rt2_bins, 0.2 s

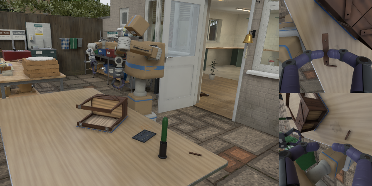R 382 -176 282, 0 71 -71, 0 -71 -71, 23, tips 0 -20 130, 0 20 131. L 276 134 199, 1 0 -100, 100 -3 1, 6, tips 0 12 130, 0 -11 130. Base. Camera 880 1717 654, -43 -86 -28, -90 44 4

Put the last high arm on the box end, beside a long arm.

0 128 128 128 128 128 128 208 128 128 128 128 128 128 133 154 133 128 128 128 254 128 127 127 128 128 128 128 128 128
